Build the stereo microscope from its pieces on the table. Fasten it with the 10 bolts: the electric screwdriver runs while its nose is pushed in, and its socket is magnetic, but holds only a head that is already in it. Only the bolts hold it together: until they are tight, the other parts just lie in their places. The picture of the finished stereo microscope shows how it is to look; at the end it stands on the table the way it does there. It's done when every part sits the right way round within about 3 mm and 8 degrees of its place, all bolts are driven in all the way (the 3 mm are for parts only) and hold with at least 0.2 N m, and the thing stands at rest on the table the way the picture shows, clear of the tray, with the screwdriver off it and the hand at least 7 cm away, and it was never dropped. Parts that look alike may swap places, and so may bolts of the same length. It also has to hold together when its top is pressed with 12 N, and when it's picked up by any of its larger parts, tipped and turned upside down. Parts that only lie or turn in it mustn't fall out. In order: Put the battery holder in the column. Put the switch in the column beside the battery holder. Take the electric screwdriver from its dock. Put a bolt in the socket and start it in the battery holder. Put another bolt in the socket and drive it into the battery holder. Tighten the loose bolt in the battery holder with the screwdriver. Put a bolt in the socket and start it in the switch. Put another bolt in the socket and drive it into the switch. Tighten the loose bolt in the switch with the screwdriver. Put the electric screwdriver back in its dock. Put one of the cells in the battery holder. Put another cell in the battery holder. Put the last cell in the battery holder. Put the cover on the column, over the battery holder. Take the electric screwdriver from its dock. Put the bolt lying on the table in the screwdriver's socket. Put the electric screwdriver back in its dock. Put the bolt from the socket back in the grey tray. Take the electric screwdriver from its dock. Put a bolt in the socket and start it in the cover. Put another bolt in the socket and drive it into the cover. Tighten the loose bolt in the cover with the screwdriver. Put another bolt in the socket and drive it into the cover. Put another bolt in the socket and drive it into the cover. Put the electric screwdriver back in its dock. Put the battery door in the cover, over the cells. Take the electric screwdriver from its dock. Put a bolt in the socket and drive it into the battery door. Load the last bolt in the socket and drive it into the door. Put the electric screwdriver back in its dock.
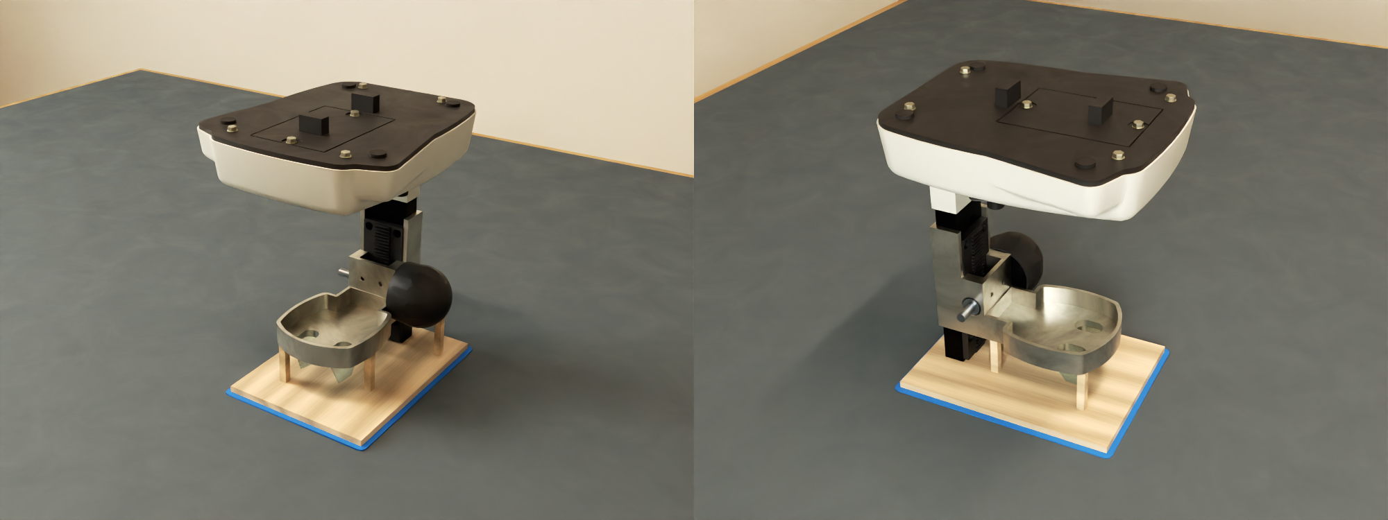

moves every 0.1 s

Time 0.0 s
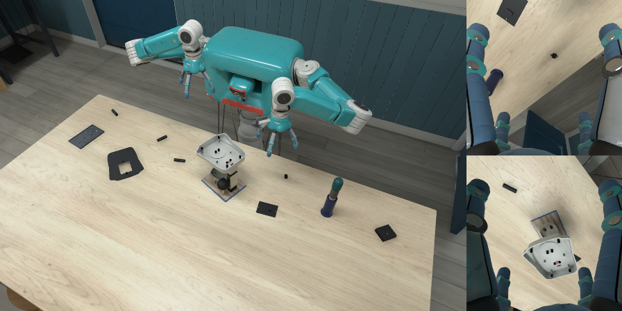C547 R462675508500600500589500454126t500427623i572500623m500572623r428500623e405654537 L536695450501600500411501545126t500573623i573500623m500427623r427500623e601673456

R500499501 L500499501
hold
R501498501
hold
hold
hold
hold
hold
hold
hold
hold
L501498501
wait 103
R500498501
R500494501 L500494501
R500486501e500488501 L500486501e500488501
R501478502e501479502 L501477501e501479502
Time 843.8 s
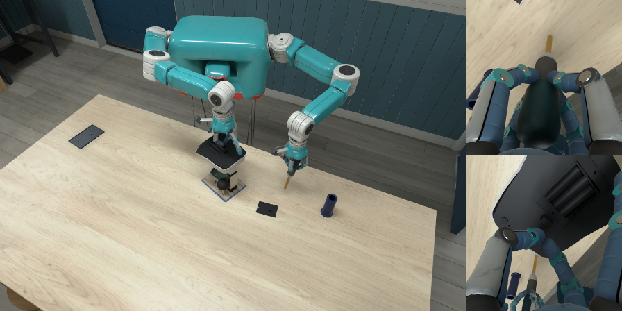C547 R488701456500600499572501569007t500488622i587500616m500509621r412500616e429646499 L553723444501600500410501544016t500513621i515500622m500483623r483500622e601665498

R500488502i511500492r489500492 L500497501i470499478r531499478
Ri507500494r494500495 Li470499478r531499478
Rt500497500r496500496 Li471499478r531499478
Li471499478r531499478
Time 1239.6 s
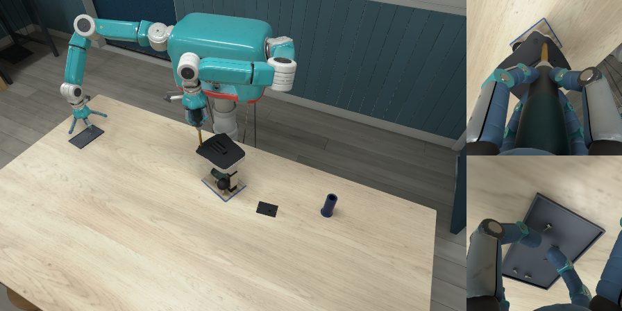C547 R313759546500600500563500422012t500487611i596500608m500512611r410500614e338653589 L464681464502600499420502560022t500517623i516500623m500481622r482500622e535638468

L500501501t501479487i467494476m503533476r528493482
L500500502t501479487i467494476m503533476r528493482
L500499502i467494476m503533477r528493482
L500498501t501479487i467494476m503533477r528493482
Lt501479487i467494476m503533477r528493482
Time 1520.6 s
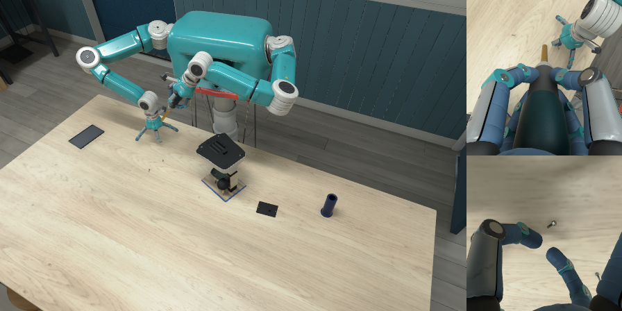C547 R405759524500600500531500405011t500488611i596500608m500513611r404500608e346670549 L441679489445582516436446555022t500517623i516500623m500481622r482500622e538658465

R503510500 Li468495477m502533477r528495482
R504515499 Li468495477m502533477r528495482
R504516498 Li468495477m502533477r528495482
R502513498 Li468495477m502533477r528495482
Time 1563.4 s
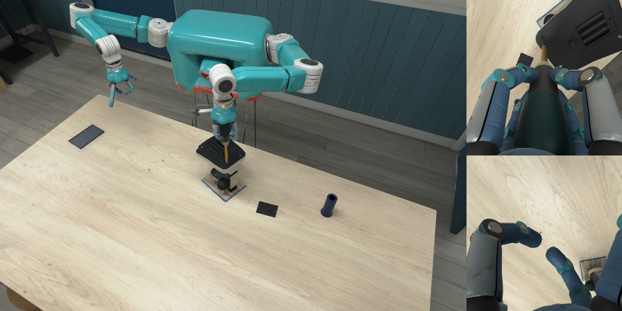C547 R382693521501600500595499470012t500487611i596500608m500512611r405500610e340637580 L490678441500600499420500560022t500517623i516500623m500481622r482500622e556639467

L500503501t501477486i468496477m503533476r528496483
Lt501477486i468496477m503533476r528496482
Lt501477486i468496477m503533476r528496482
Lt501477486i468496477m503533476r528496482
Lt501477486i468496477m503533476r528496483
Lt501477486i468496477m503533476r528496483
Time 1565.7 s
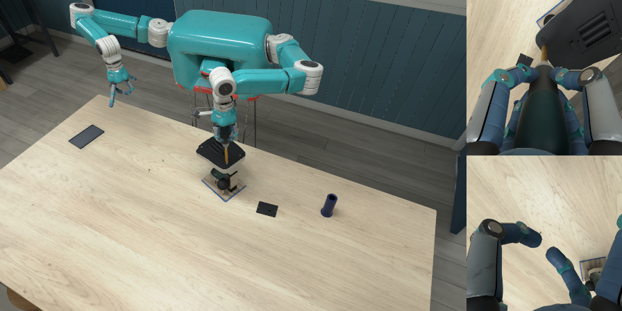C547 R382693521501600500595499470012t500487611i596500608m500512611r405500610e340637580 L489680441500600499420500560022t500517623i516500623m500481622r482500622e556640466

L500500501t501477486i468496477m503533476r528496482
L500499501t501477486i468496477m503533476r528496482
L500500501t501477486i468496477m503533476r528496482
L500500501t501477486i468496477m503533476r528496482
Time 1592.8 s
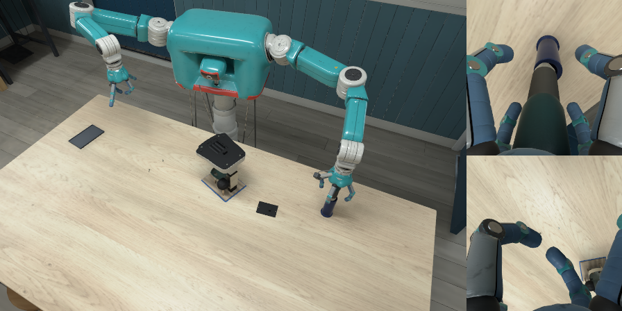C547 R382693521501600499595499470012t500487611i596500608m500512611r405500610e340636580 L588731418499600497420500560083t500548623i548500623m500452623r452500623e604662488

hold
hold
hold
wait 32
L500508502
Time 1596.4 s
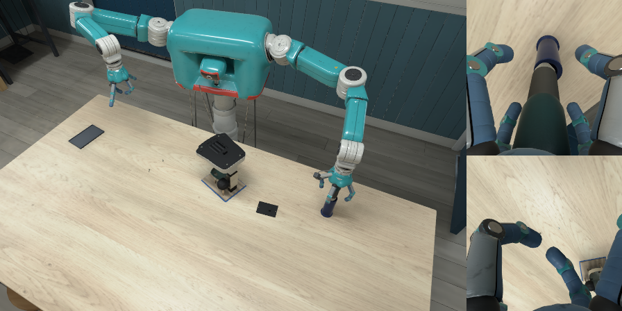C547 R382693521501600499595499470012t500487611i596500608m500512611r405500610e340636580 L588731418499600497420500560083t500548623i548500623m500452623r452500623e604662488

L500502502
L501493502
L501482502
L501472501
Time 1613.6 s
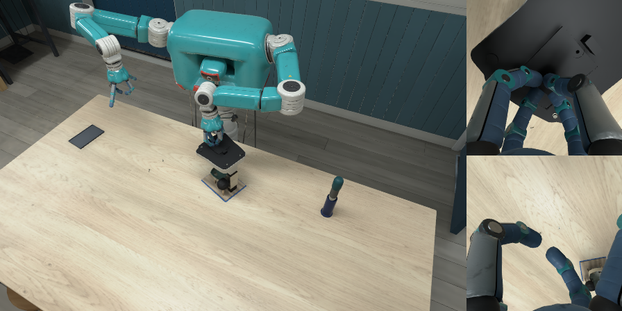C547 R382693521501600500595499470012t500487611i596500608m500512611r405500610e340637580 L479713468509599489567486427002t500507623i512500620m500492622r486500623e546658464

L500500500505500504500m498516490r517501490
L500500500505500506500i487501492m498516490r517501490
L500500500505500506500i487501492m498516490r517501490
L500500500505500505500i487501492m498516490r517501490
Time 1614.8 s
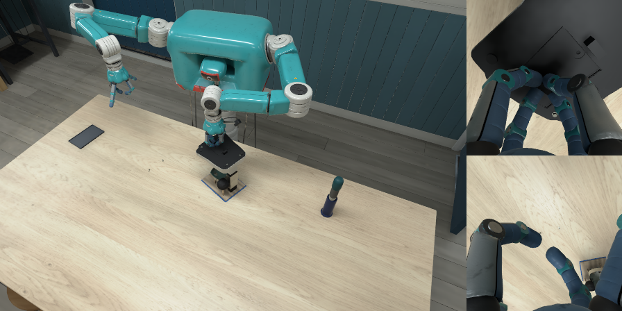C547 R382693521501600500595499470012t500487611i596500608m500512611r405500610e340637580 L480714467500600499567499426002t500507622i512500620m500491622r486500622e551661464

L502500498i487501493m498517490r517501491
Li487501493m498517490r517501491
L502500498i487501493m498517490r517501491
Li487501492m498517490r517501490
Li487501493m498517490r517501491
Li487501493m498517490r517501491
Lt500490494i489501494m499514492r514501492
Lt500496498i496500498m499506497r506500497
Lt500501500i501500500m500499500r499500500
Lt500502500i502500500m500498500r498500500
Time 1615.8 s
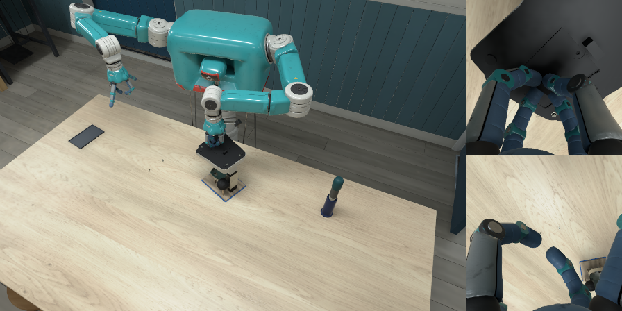C547 R382693521501600500595499470012t500487611i596500608m500512611r405500610e340637580 L480714467500600500567500426003t500507622i513500621m500490622r485500623e552661464

Lt500504500i503500500m500497500r497500500
Lt500505500i504500500m500496500r496500500
Lt500514500i510500501m500489500r491500500
Lt500516501i509500502m500488501
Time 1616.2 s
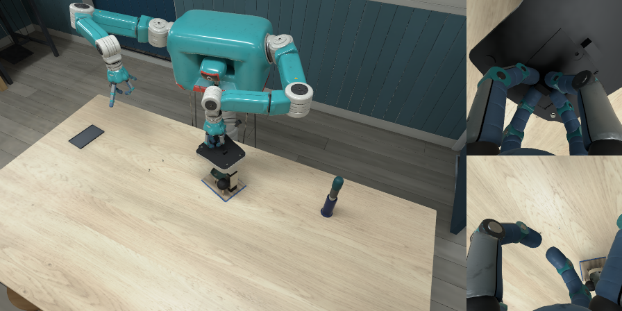C547 R382693521501600500595499470012t500487611i596500608m500512611r405500610e340637580 L480714466500600500567500426012t500512622i518500621m500486622r481500623e552661464

Lt500515501i506500502m500487501r492500500
Lt500511501m500490501
Lt500505501i502500502m500495501r502500500
Lt500496499i497500499m500505499r507500498
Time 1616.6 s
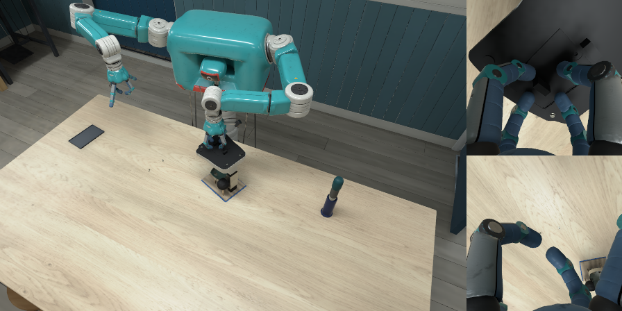C547 R382693521501600500595499470012t500487611i596500608m500512611r405500610e340637580 L480714466500600500567500426037t500526622i521500622m500475622r474500623e552661464

Lt500487496i487500495m500518494r517500494
Lt500481492i479500489m500526487r523500488
Lm500524488r518500490
Lt500494497i490500494m500520490r510500494
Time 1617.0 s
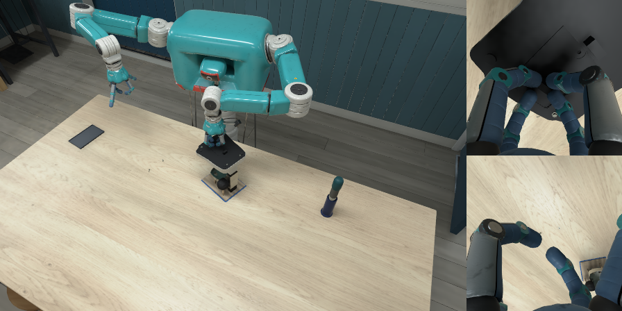C547 R382693521501600500595499470012t500487611i596500608m500512611r405500610e340637580 L479714467500600500567500426019t500512617i513500619m500480622r486500619e552661464

Lt500511507i510500505m500498502r491500505
Lt500514508i512500506r489500506
Lt500513507i513500506m500498502r488500506
Lt500505502i507500503r495500502
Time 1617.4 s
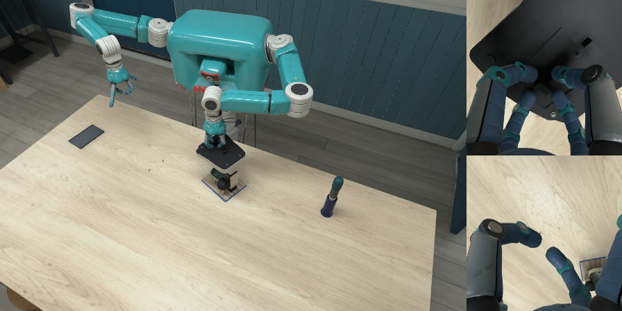C547 R382693521501600500595499470012t500487611i596500608m500512611r405500610e340637580 L480714467500600500567500426029t500520623i519500622m500477624r478500624e552661464

Lr500500499
Li506500502r501500499
Lm500501500r501500499
Li507500502r501500500
Lt500501500
Li507500502
Lm500502499
Li507500503
Lt500499500
hold
Li508500503m500503499
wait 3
Lm500504498
Li509500503
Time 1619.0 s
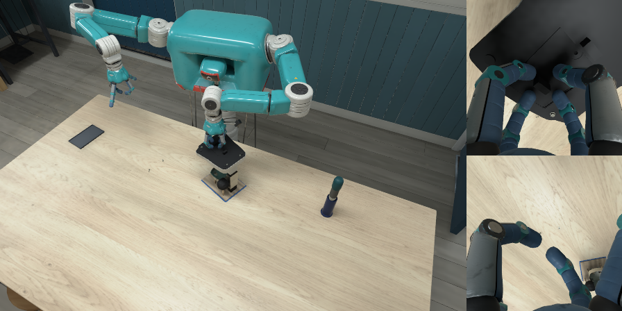C547 R382693521501600500595499470012t500487611i596500608m500512611r405500610e340637580 L480714466500600500567500426030t500521623i521500623m500478623r478500623e552661464

hold
Lm500501500
Lm500499501
Lm500498501
Li509500503
hold
hold
hold
hold
hold
hold
hold
hold
hold
Li510500504
hold
hold
hold
Li510500503
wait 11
Li510500502
hold
hold
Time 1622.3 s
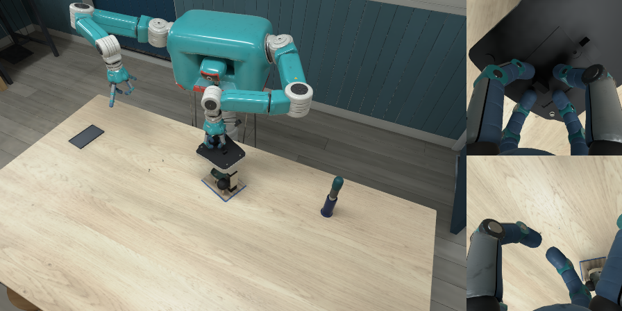C547 R382693521501600500595499470012t500487611i596500608m500512611r405500610e340637580 L480713466500600500567500426029t500521623i523500623m500479623r478500623e552660464

hold
hold
hold
Li508500503
hold
hold
Li507500503
hold
hold
hold
Li507500503
hold
hold
hold
Li506500503
hold
hold
hold
hold
hold
hold
Li506500502
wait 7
L501501500
L500501499
L500501498
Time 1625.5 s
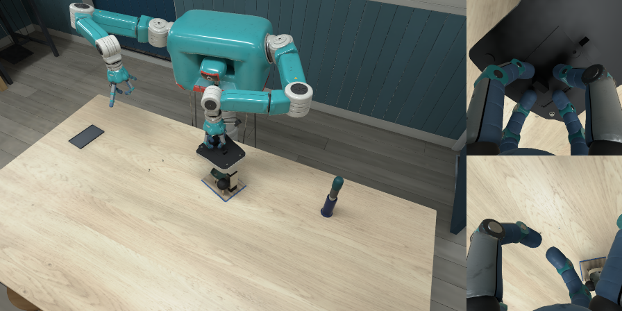C547 R382693521501600500595499470012t500487611i596500608m500512611r405500610e340637580 L480713466500600500567500426029t500521623i523500624m500479623r478500623e552660464

L500500498
Li504500501
L500501499i503500501
Li502500501
Li501500501
Li500500501
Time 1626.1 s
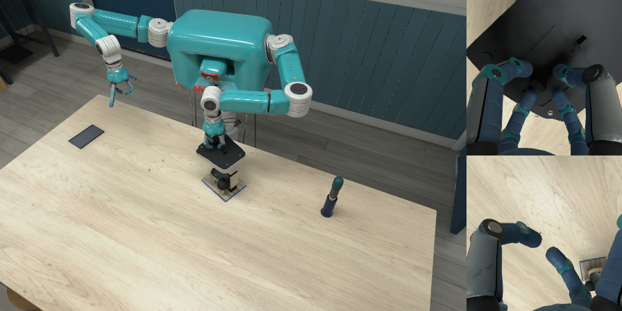C547 R382693521501600500595499470012t500487611i596500608m500512611r405500610e340637580 L479713466500600500567500426029t500521623i525500624m500479623r478500623e551660464

Li499500500
hold
Li498500500
L500500500i498500500
hold
Li499500500
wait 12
Li500500501
hold
hold
hold
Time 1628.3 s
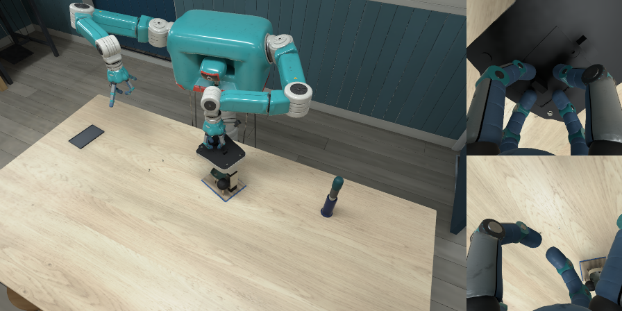C547 R382693521501600500595499470012t500487611i596500608m500512611r405500610e340637580 L479713466500600500567500426029t500521623i521500623m500479623r478500623e551660464

hold
Li501500500
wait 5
Li501500501
hold
hold
hold
hold
Li502500501
L500500500
L500500499
hold
L500500499
L499501499
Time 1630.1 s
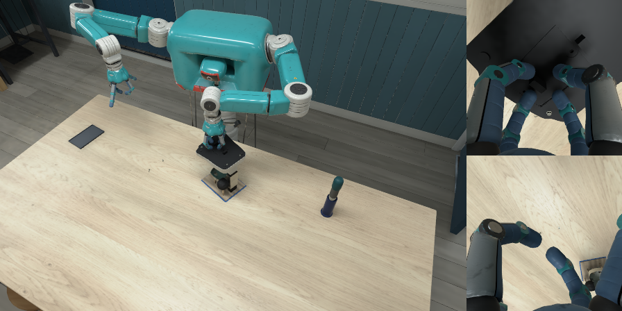C547 R382693521501600500595499470012t500487611i596500608m500512611r405500610e340637580 L479713465500600500567500426029t500521623i522500623m500479623r478500623e551660464

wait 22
Li502500501
hold
hold
hold
hold
hold
hold
hold
hold
hold
hold
hold
hold
hold
hold
hold
L500500500
L499500499
hold
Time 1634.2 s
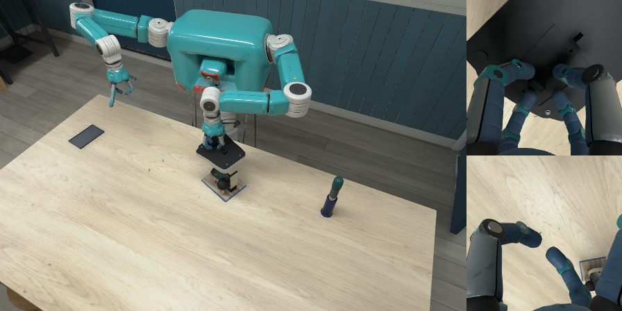C547 R382693521501600500595499470012t500487611i596500608m500512611r405500610e340637580 L479713465500600500567500426029t500521623i522500623m500479623r478500623e551660464

L499501499i502500501
L499501500
Li501500501
hold
Li500500501
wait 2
Li499500501
hold
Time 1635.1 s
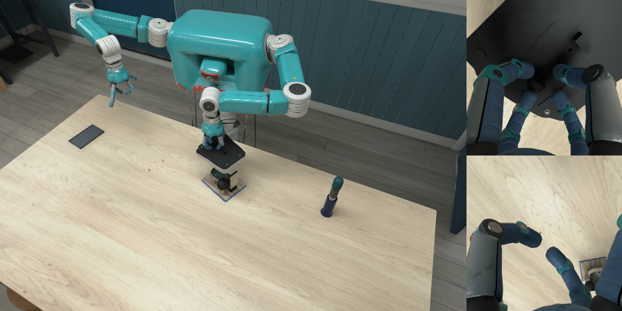C547 R382693521501600500595499470012t500487611i596500608m500512611r405500610e340637580 L478713465500600500567500426029t500521623i523500623m500479623r478500623e550660464

hold
hold
hold
hold
Li501500500
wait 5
Li500500499
hold
Lr499500500
hold
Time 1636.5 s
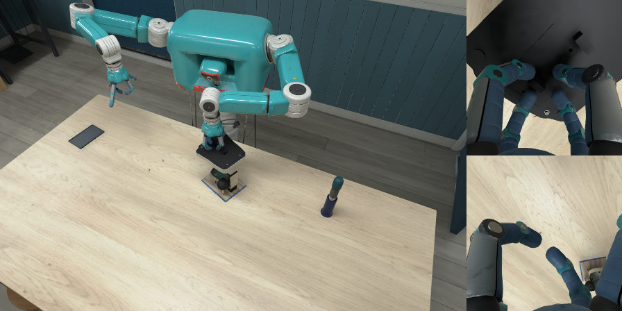C547 R382693521501600500595499470012t500487611i596500608m500512611r405500610e340637580 L478714465500600500567500426029t500521623i522500623m500479623r479500623e550661464

Li500500501
hold
Lm500499501
hold
hold
hold
hold
Lm500498500
hold
hold
hold
Lm500499501
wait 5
L501498501
hold
L502497503
L502495504
L502493503m500501500
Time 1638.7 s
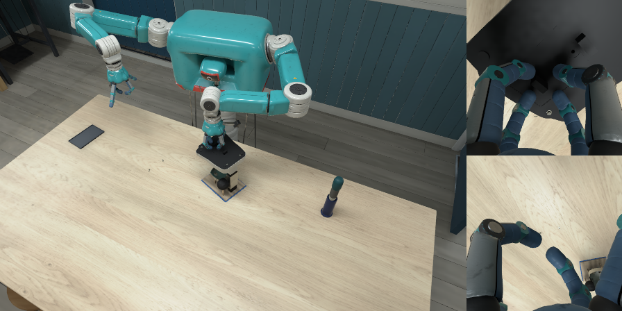C547 R382693521501600500595499470012t500487611i596500608m500512611r405500610e340637580 L479713465500600500567500426031t500521623i522500623m500477624r478500623e551660464

L502490502
L502486502
L501481501
L500478500
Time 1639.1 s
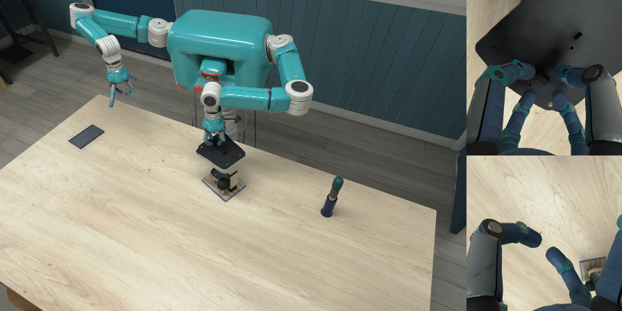C547 R382693521501600500595499470012t500487611i596500608m500512611r405500610e340637580 L480708466500600500567500426030t500521623i522500623m500478624r478500623e552658464

L500482500
L500490501
hold
hold
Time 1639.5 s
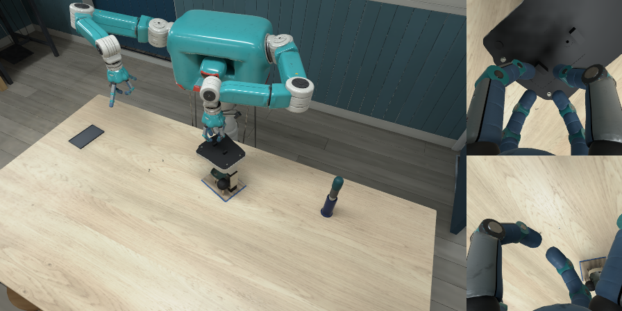C547 R382693521501600500595499470012t500487611i596500608m500512611r405500610e340637580 L479704466500600500567500426030t500521623i522500623m500478624r478500623e551655464

hold
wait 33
L502498500500501500500t500502500i501500500m500498500r499500500
L509498498500506500500
L518498494500513500500t500505500i504500500m500496500r496500500
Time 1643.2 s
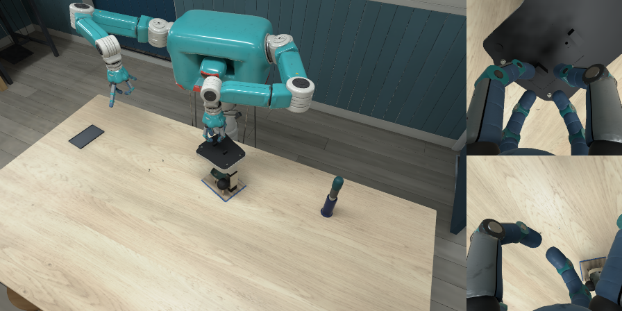C547 R382693521501600500595499470012t500487611i596500608m500512611r405500610e340637580 L481704465500600500564500424032t500523623i522500623m500477624r477500623e553655464

L530497488500522500500i505500500m500495500r495500500
L539496483500530500500t500504500
L544497480500535500500t500506500i507500500m500493500r493500500
L547497479500537500500t500504500i504500500m500496500r496500500
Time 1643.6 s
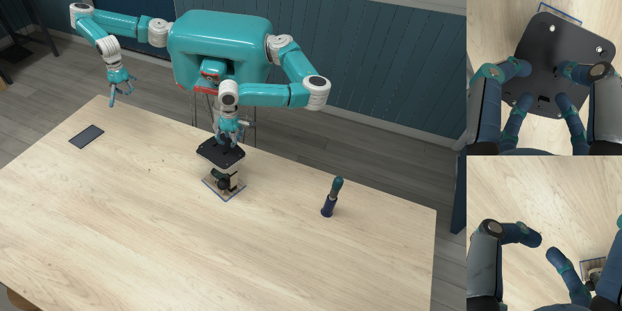C547 R382693521501600500595499470012t500487611i596500608m500512611r405500610e340637580 L496703458500600500528500404042t500528623i527500623m500472624r472500623e568655467

L550497479500538500500t500508500i509500500m500492500r492500500
L551497479500538500500t500503500i504500500m500496500r496500500
L549498481500537499500t500509500i510500500m500491500r491500500
L548499482499538499500t500503500i504500500m500496500r496500500
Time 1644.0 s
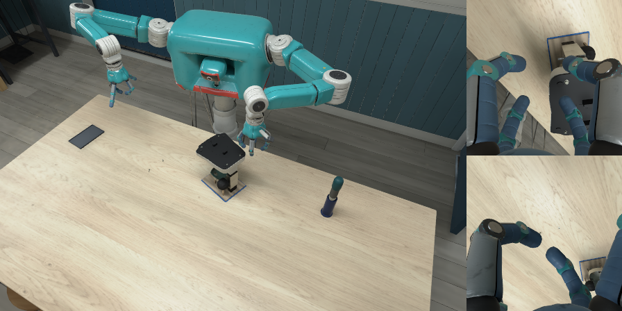C547 R382693521501600500595499470012t500487611i596500608m500512611r405500610e340637580 L518703449500600500473500404056t500535623i534500624m500466624r466500623e586654474

L548498482499538500500t500510500i510500500m500490500r490500500
L549497481500538500500t500503500i503500500m500496500r496500500
L549496479500538500500t500510500i510500500m500489500r489500500
L548496479500538500500r492500500
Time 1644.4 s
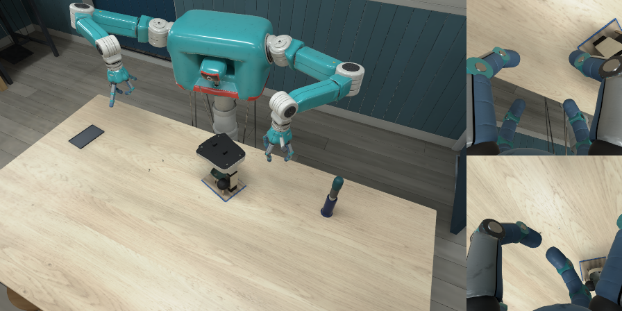C547 R382693521501600500595499470012t500487611i596500608m500512611r405500610e340637580 L538702441500600500426500433071t500542623i542500624m500458624r458500623e598652482

L549497479500538499500
L549497479499538499500m500497499
L549498479499538500500
L548498479500538500500
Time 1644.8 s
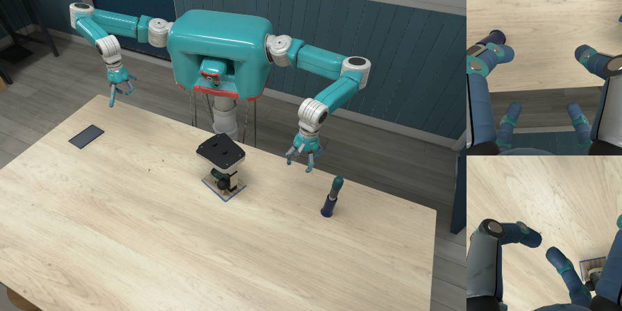C547 R382693521501600500595499470012t500487611i596500608m500512611r405500610e340637580 L560702431500600500401500483083t500548623i548500624m500452623r452500623e605651489

L547498480500538499500
L548498480500538499500
L546498482500536500500
L541498483500533500500
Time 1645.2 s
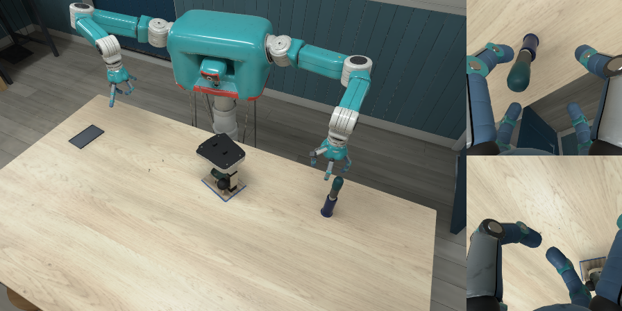C547 R382693521501600500595499470012t500487611i596500608m500512611r405500610e340637580 L580702423500600501407500537083t500548623i548500624m500451623r452500623e606651490

L531498487499525500500
L519498492499517500500
L509498497
L502498499500502499500
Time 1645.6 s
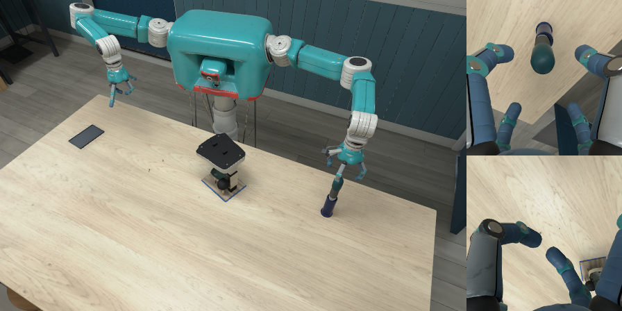C547 R382693521501600500595499470012t500487611i596500608m500512611r405500610e340637580 L590702419500600500420500560083t500548623i548500624m500451623r452500623e606652490

L500498500
hold
hold
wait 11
L500499501
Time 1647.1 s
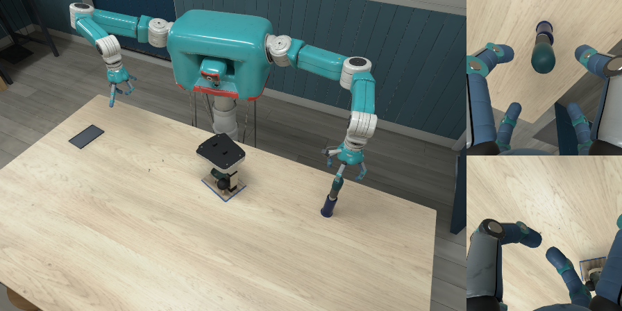C547 R382693521501600500595499470012t500487611i596500608m500512611r405500610e340637580 L590702419501600500420500560083t500548623i548500624m500451623r452500623e606652489

L500504501
L500512500
L500520500501501500500e499504498
Re500500500 L500525500
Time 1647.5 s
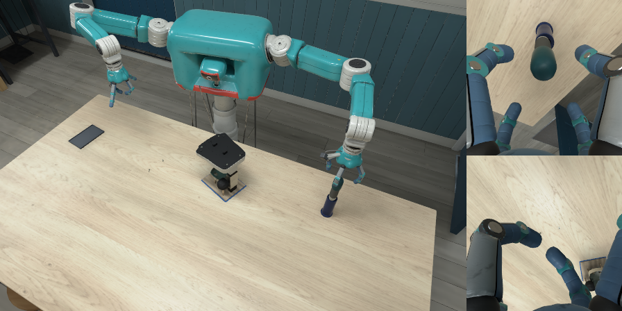C547 R382693521501600500595499470012t500487611i596500608m500512611r405500610e340636580 L589707419501600501420500560083t500548623i548500624m500451623r452500623e605653489

L499526500e499509499
L499528501
L500525501
L501529502
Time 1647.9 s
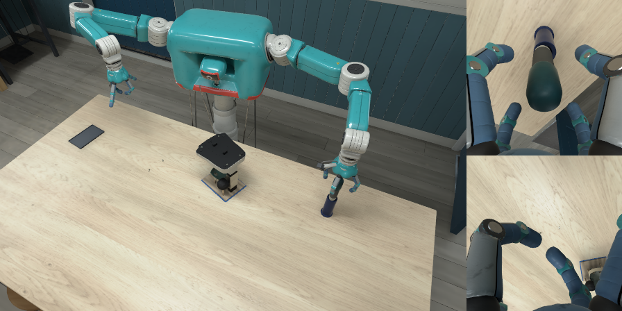C547 R382693521501600500595499470012t500487611i596500608m500512611r405500610e340637580 L589719419501600501420500561083t500548623i548500624m500451623r452500623e605658488

L501523500
L500517500
L499509500
hold
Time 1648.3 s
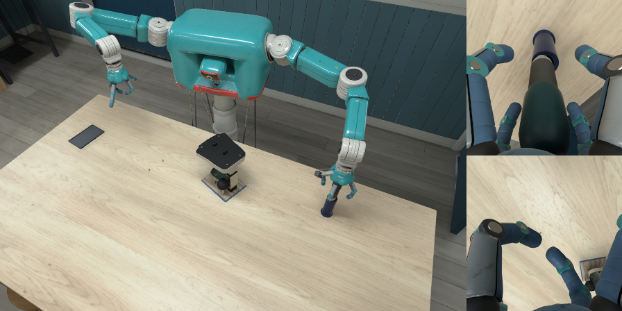C547 R382693521501600500595499470012t500487611i596500608m500512611r405500610e340637580 L589728419501600501421500561083t500548623i548500624m500451623r452500623e604662488

hold
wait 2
L500499501
L500501501
L500503501
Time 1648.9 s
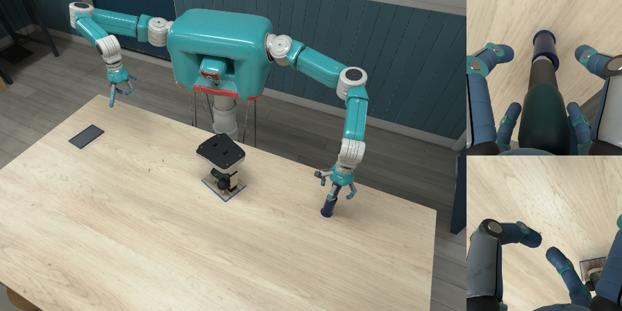C547 R382693521501600500595499470012t500487611i596500608m500512611r405500610e340637580 L589729419501600501420500561083t500548623i548500624m500451623r452500623e604662488

L500504501
L500503501
L500502501
L500502501
